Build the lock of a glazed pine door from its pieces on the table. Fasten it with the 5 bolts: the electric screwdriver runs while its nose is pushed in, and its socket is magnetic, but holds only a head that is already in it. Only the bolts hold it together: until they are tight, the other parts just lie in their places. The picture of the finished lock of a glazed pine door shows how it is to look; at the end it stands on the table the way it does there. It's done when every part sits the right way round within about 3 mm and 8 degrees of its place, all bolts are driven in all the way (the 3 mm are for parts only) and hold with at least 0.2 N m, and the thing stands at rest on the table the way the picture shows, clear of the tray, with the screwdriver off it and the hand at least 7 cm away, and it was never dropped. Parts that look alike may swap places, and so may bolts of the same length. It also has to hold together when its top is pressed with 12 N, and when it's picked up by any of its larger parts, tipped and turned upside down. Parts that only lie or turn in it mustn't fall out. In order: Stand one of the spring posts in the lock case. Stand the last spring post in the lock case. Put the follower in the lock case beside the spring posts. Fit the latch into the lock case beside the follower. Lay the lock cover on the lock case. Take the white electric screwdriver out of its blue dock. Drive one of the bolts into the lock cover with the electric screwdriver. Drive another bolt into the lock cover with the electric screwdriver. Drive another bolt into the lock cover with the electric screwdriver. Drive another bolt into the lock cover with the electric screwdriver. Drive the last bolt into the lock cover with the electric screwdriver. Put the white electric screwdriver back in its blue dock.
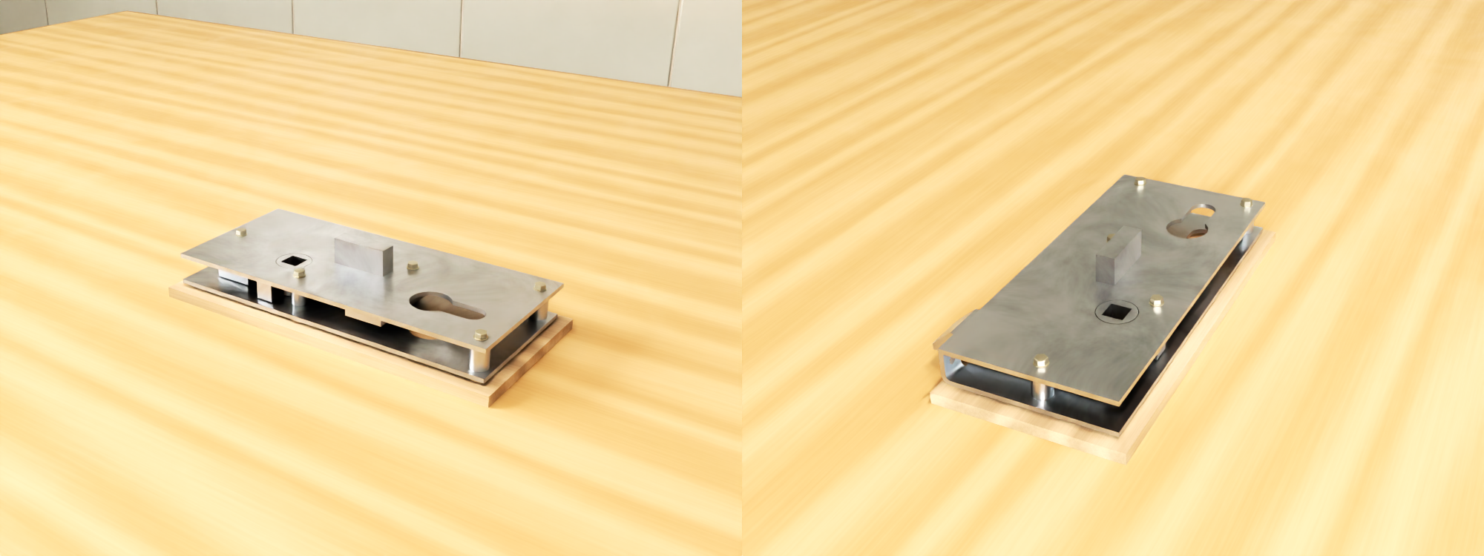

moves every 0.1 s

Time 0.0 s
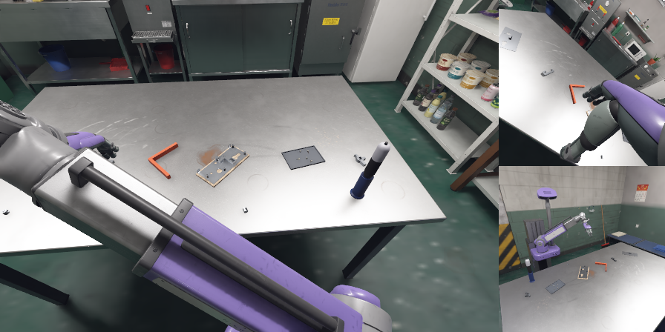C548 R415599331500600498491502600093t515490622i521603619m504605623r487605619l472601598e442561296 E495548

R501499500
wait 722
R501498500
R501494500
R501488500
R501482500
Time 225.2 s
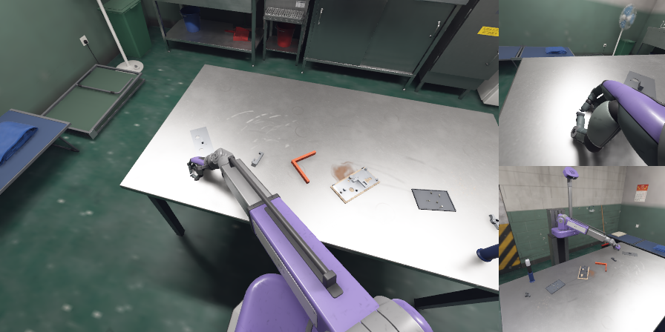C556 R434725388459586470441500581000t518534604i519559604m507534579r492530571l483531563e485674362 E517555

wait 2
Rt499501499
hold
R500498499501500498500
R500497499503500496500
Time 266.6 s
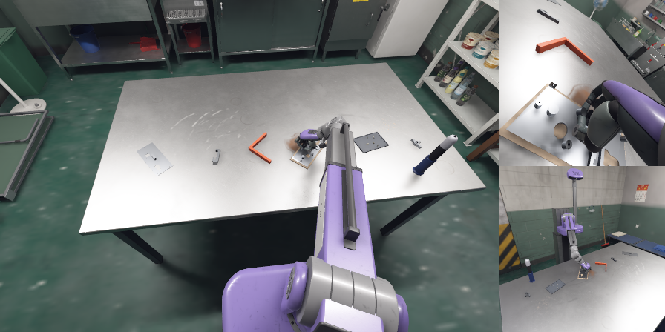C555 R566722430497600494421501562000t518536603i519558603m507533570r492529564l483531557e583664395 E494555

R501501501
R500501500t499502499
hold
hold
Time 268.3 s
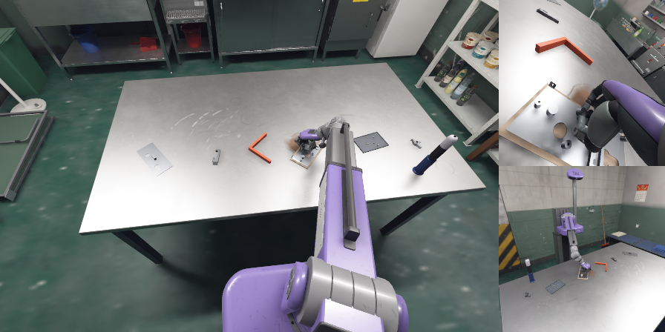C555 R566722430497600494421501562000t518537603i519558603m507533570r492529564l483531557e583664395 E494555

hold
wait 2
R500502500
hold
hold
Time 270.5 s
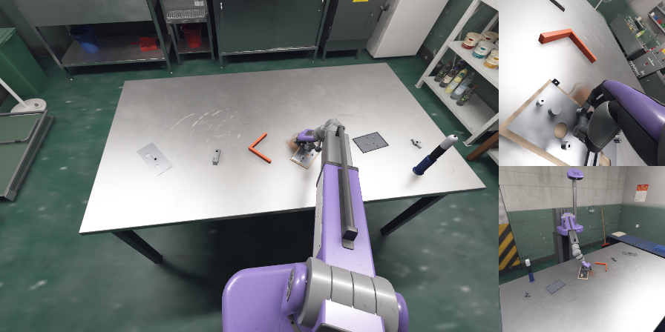C555 R566721430511599504422506562000t516537603i519558603m507533570r492529564l483531557e577662390 E494555

R499502499503500497500
R499501499503500497500t502504498i501497499
R500500499503500497500i500498500
R500500499502499497500t501504499i500498500
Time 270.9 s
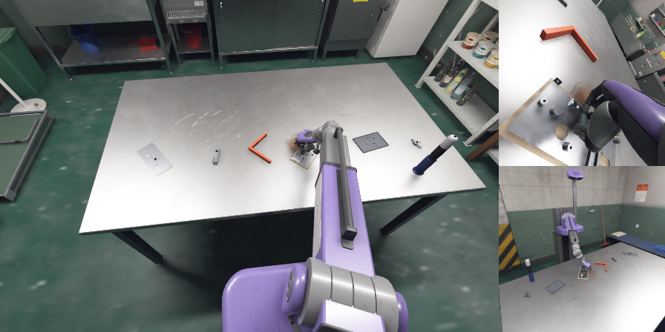C555 R565722430514599508422506562000t518540602i520552600m507533570r492529564l483531557e575662388 E494555

R501500499502500497500i500498500
R501500499t500502500i500499501m500500501r499500500l500500502
Rt500497503i499505503m500500503r499500503l500500506
Rt500491502i498511504m500502509r499501507l500501510
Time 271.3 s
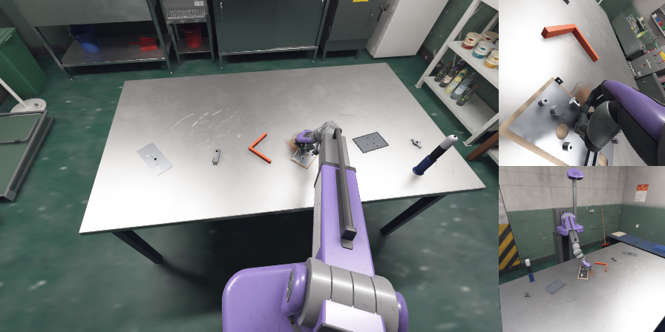C555 R566722430517598509422507562000t517541602i520552601m507532571r492529566l483531558e574662387 E494555

Rt500490502i498514504m500502510l500500508
Rt500491502i498514505r500500506
Rt500494501i497514505r500500505l500500502
Rt500498500i497513505m499501503r500501503l500500502
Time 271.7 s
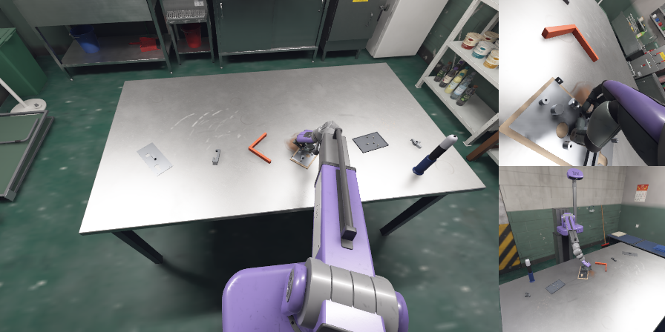C555 R566722430517598510422507562002t517530604i519560602m507534581r492530575l483531566e574662387 E494555

Ri497513505m499501503r500502503l499501505
Ri498512506m500501503
Ri497512506m500501503
R500500500t500501500i499503501m500501503
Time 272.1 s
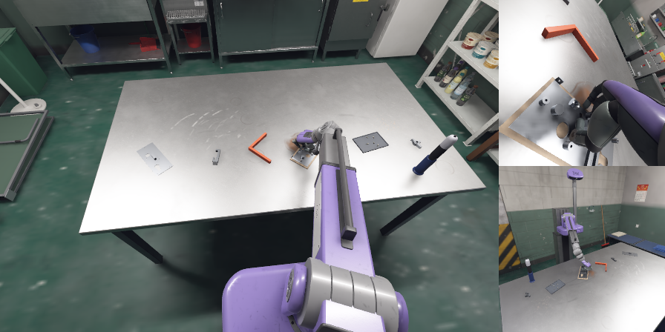C555 R566722430517598510422507562008t517530604i517568605m506536584r492532578l482532570e574662387 E494555

R500500500t500503499i500498499m500500501r500499498l501500499
R500495501t501505498i501495498m500498496r500499496l502499496
R501488503
R502480504m500498496r500499496l502499496
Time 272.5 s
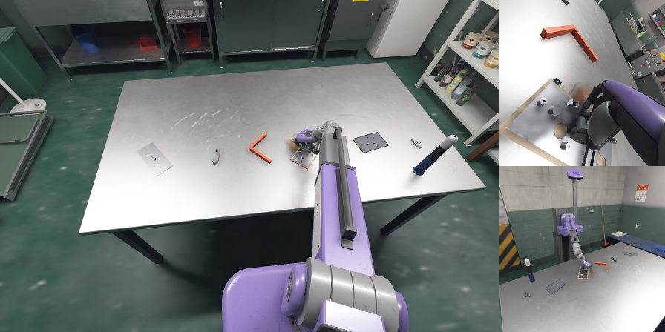C555 R566720430517598510422507562001t518534602i518565604m506534582r492531575l483531567e574660387 E494555

R503476505t500496501i500501501m500501503r500501503l500501502
R503477504t499495502m500501503r500501503
R503481503
R502488500m500501503l499501503
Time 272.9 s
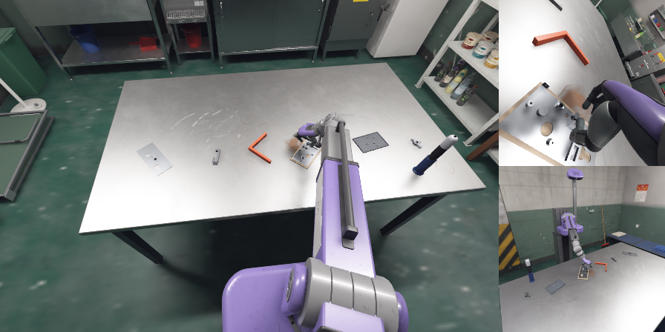C555 R566712432517598509422507562005t518530604i518566605m506535584r492532577l483532568e575653388 E494555

R501493500m500501503
hold
Rm500501501
hold
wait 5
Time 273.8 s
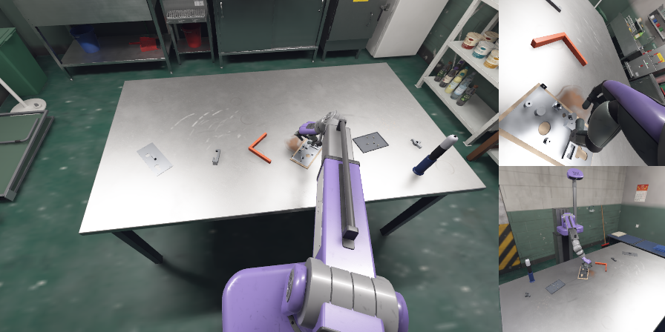C555 R567711432517598509422507562007t517530604i518566605m507536587r492532578l481532570e575652389 E494555

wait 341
R500499499
R498498497499499502500
R496498495498499504500
R493498493496498507500
R492499492495498509500
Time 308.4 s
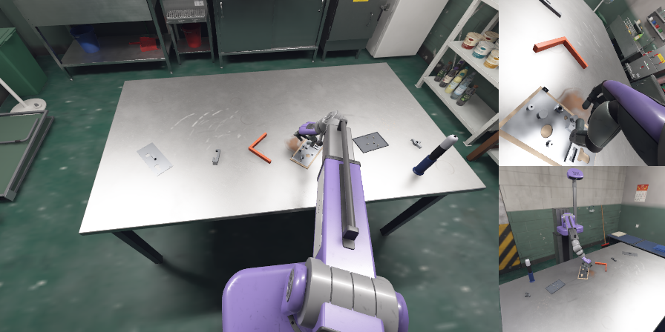C555 R565710430513599507421505561007t517530604i518566605m507536587r492532578l481532570e576652389 E494555

R491498490494498510500
R493498491495499509500
R495498493496499506500
R497498495497499504500
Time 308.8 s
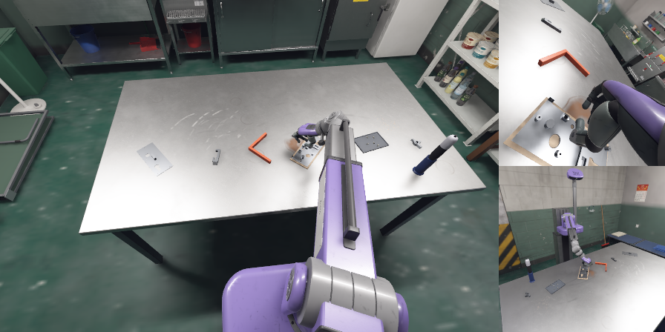C555 R562710427501600501419500559007t517530604i518566605m507536587r492532578l481532570e578653389 E494555

hold
hold
hold
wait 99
R500500499
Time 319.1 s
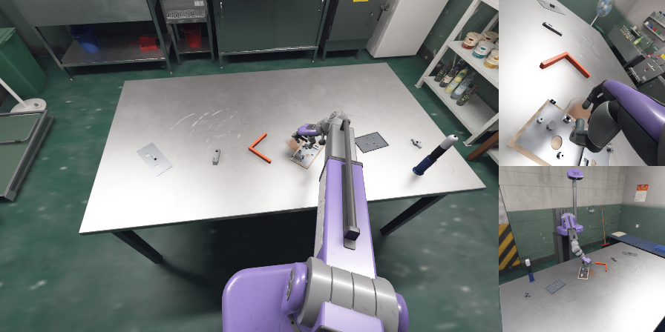C555 R561710426500600500419500558007t517530604i518566605m507536587r492532578l481532570e579653389 E494555

R500502499
R499504499
R499508497
R498512496501501500500
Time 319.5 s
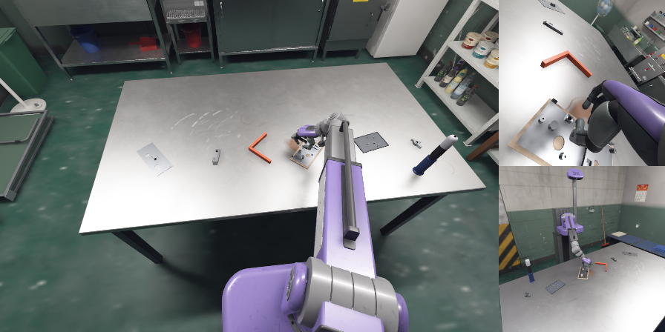C555 R561712426500600500419500558007t517530604i518566605m507536587r492532578l481532570e578654389 E494555

R499515495
R500516495
R500515495500501500500
R499513496
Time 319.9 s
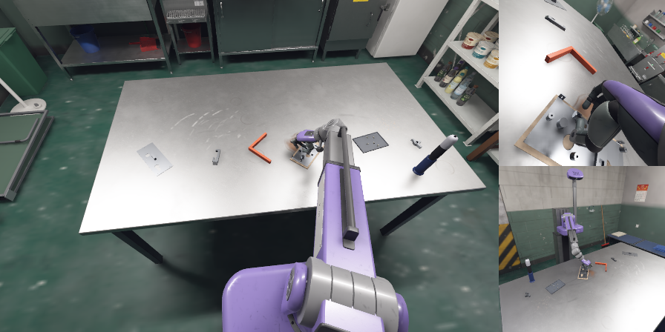C555 R561718424500600500420500560007t517530604i518566605m507536587r492532578l481532570e578660387 E494555

R499510497
R499507498
R500504500
R500503500
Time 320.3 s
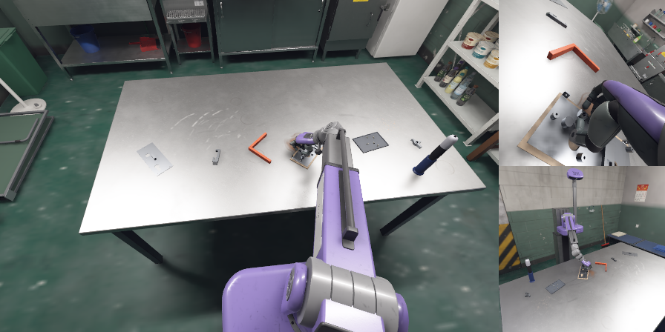C555 R560721424500600500420500560007t517530604i518566605m507536587r492532578l481532570e578662387 E494555

hold
hold
Rt500502500i500499500
Rt500505500i500496500
hold
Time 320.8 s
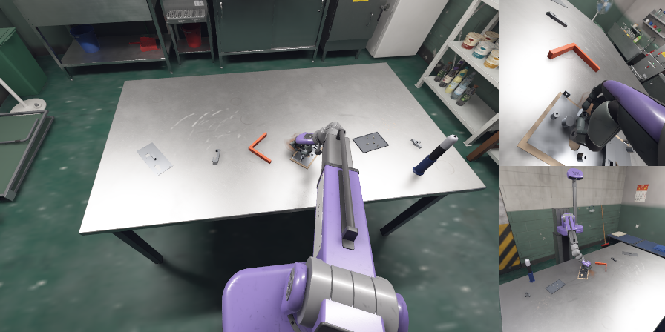C555 R560721424500600500420500560003t517532604i518564605m507536587r492532578l481532570e578663387 E494555

Ri500496500
Rt500502500i500495499
Ri501495499
Rt500499499i500498499m500500499l501500500
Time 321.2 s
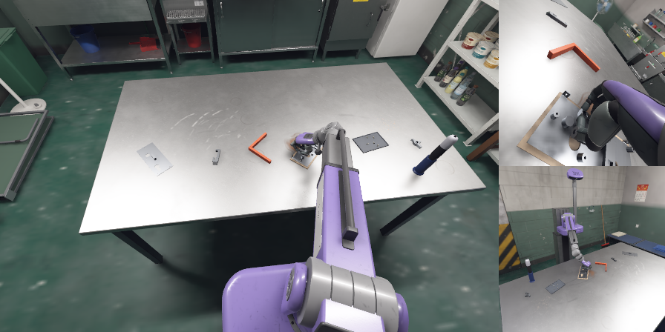C555 R560721424500600500420500560000t517534605i519560605m507536587r492532578l482532570e578663387 E494555

Rt501501498m500499496r500499496l501499497
Rm500498496l502499496
Rt501504498i501497498m500498496r500499496
Rt500503499i501496498m500498496r500499496l501499496
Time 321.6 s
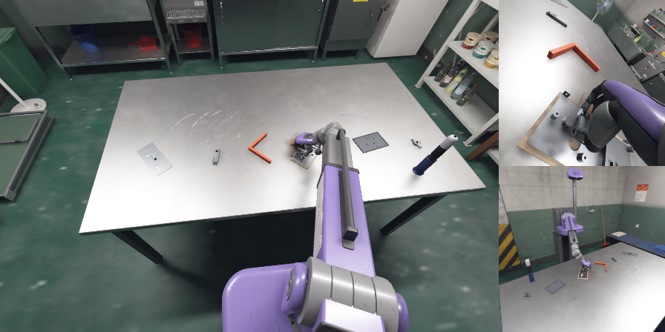C555 R560721424500600500420500560000t518534603i519560604m507534582r492531574l483531566e578663387 E494555

Rm500498496r500499496
Rm500499496r500499496l501500497
Rm500499497r500499496l501500498
Rm500500497r500500496l501501498
hold
Rm500500498
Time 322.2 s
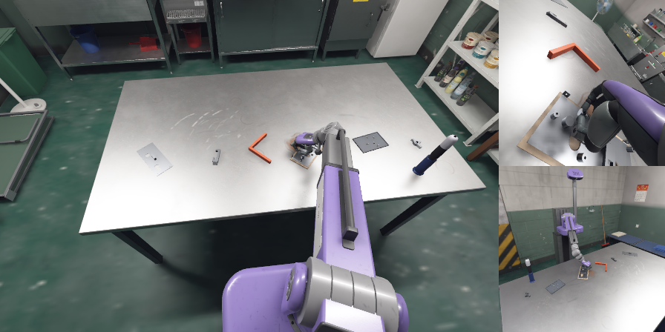C555 R560721424500600500420500560000t518535604i519560604m507533576r492530568l483531561e578663387 E494555

R500499500
Rm500500499
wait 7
R500498499
R501495499
R503490499500501500500
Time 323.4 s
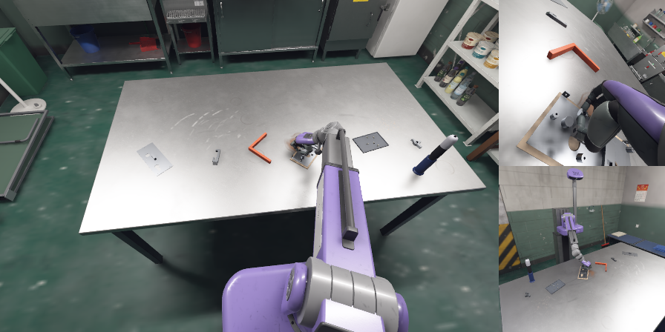C555 R560721424500600500420500560000t518535604i519560604m507533575r492530568l483531561e578662387 E494555

R506484499500502500500
R512480498500505501500
R519478498500509501500
R527481497500514501500
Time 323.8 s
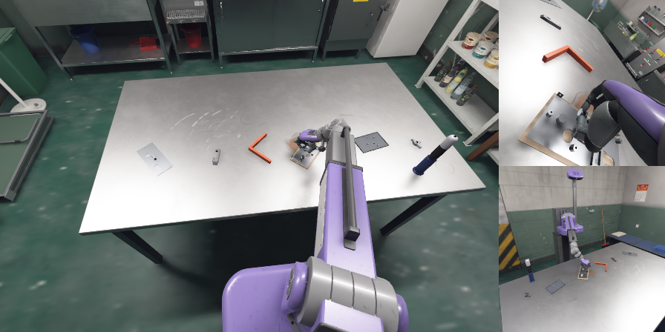C555 R565714424499600500424499565000t518535604i519560604m507533575r492530568l483531561e581657385 E494555

R534487495500518500500
R539493491500520500500
R540497488500520500500
R539500485500521500500
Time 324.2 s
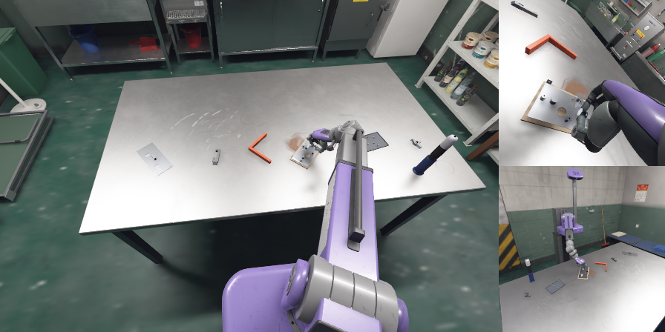C555 R578711421498600500441499581000t518535604i519560604m507533575r492530568l483531561e588654378 E494555

R537503484500521500500
R536505481500521500500
R536508479500520500500
R533510477500519500500
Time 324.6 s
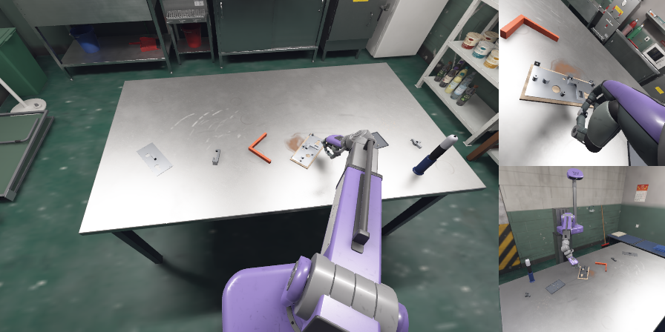C555 R592713415498600500465499594000t518535604i519560604m507533575r492530568l483531561e595656368 E494555

R529511477500517500500
R522510479500514500500
R515508484500510500500
R509506490
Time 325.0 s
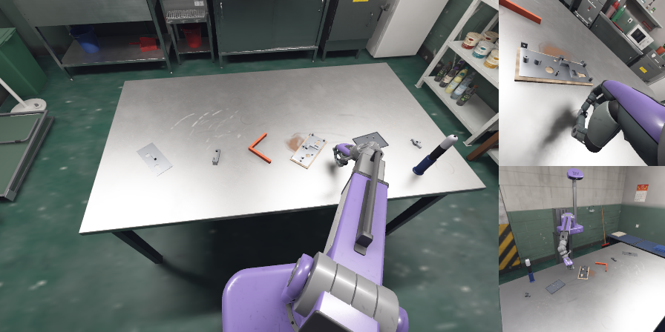C555 R601717407497600501484499599000t518535604i519560604m507533575r492530568l483531561e598659359 E494555

hold
hold
hold
hold
R500499499500501500500
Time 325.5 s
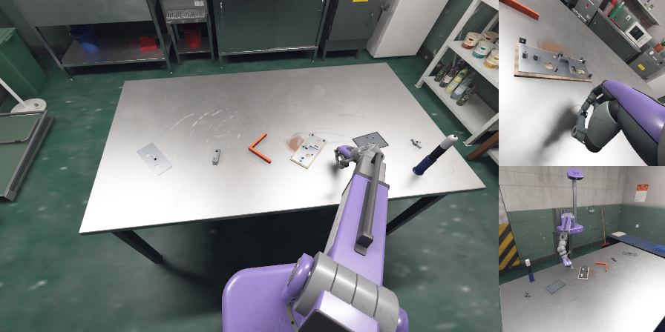C555 R602718407497600500485499599000t518535604i519560604m507533575r492530568l483531561e598659358 E494555

hold
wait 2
R500500499
R500502499
R500504499
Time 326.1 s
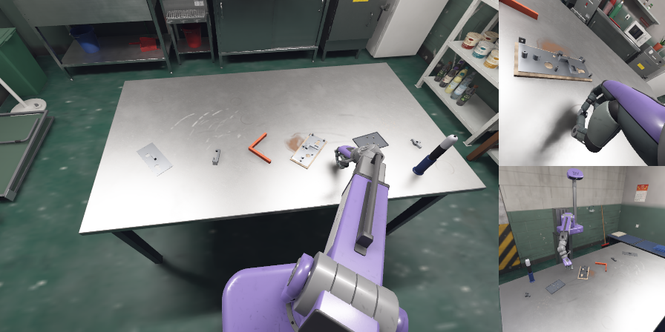C555 R602718406497600500486499599000t518535604i519560604m507533575r492530568l483531561e598660358 E494555

R500505499
R499506499
R499508499
R499508500
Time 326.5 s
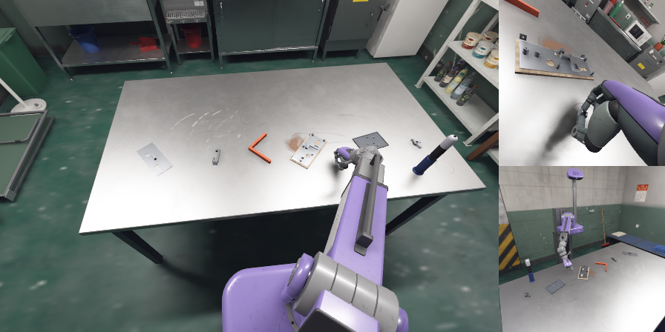C555 R601721406497600500486499599000t518535604i519560604m507533575r492530568l483531561e598662358 E494555

R499508500
R499506500
R500504500
Rt500501499i500499499
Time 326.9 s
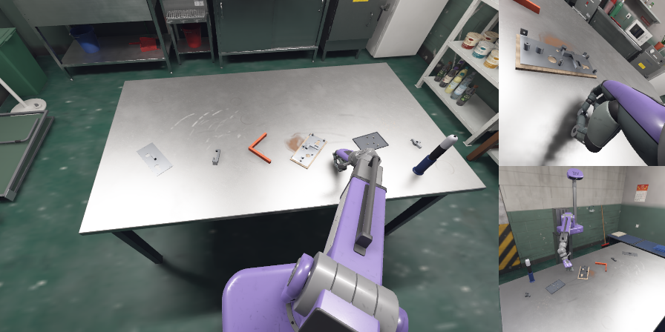C555 R601724406497600500486499599000t518535604i519560604m507533575r492530568l483531561e598664358 E494555

Rt500499500i500501500r500500499
Rr500500499
Rr499500500
Rt500499500i500501500r499500500
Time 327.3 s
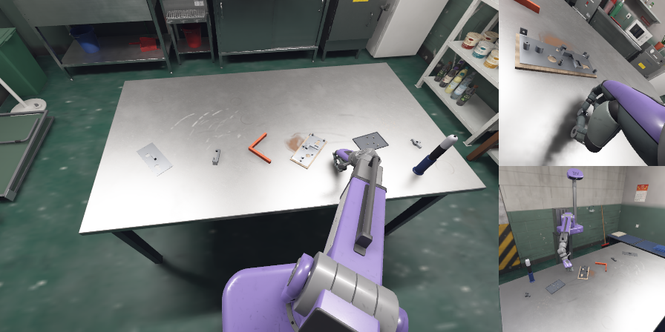C555 R601724406497600500486499599000t518534604i519562605m507533575r492530568l483531561e598664358 E494555

Rt500497501i500502500r500500499
Rt499493500i499506501m500500502r500500501l500500502
Rt500494500m500502506r500500504
Rm500502508r499500505l499501504
